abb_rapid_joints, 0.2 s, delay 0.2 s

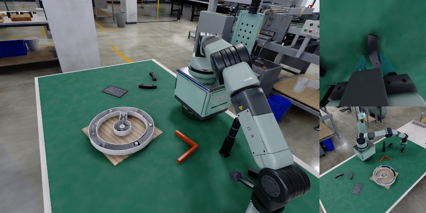R joints -51 77 27 53 -32 56 -28, 295 541 52, 0 0 -100, 96 28 0, 44. Camera 659 572 616, -45 -68 -58, -85 52 6
MoveAbsJ [-51.3,77.1,27.5,53.1,-32.5,56.2,-28.4], vmax, fine, tool0;
g_MoveTo 44.2;

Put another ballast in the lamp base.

MoveAbsJ [-51.8,79.6,27.0,51.2,-32.7,55.1,-28.7], vmax, fine, tool0;
